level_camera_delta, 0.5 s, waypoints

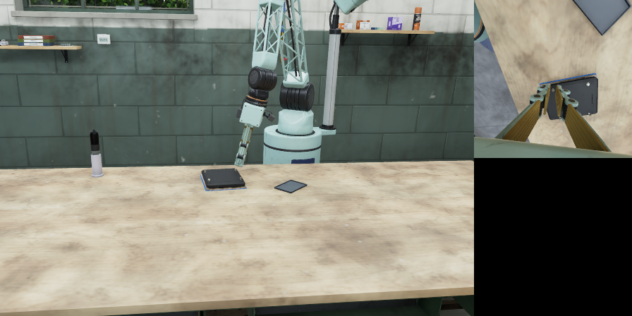R 21 507 1632, -24 97 1, -14 -2 -99, 16. Base. Camera 580, 0 29 96, 100 -2 0

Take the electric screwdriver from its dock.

R504479498500500500500 B500500500
